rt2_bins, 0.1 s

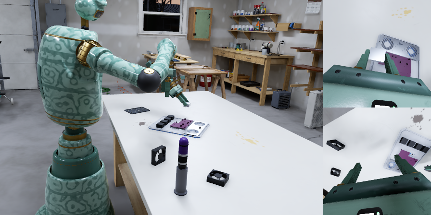R 412 -275 252, -1 0 -100, 22 98 0, 96. L 657 -35 114, 53 -47 -71, -65 -76 1, 42. Base. Camera -101 -1473 557, 37 89 -28, 93 -37 4

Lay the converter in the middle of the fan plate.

0 128 128 128 128 128 128 32 128 128 128 128 128 128 180 127 112 125
